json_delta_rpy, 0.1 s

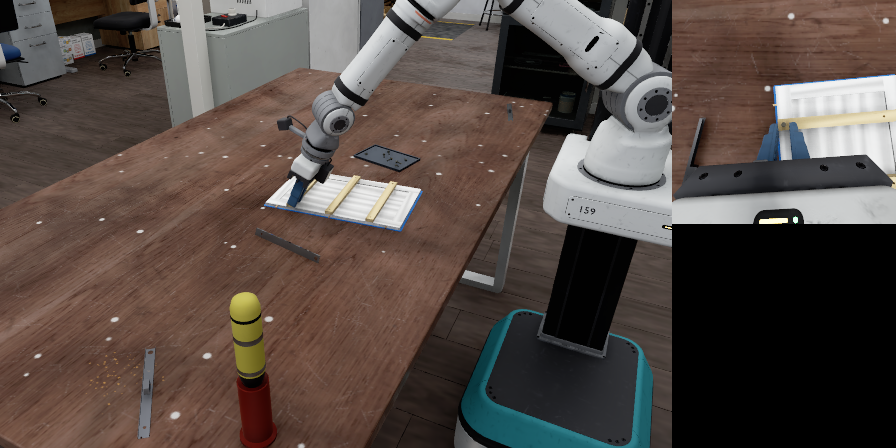R 326 -616 27, 4 -40 -92, -99 -11 0, 15. Base. Camera 1252 -32 603, -76 -40 -51, -46 89 0

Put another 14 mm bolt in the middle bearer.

{"arm": {"position": {"x": 0.5, "y": -1.0, "z": 5.6}}}
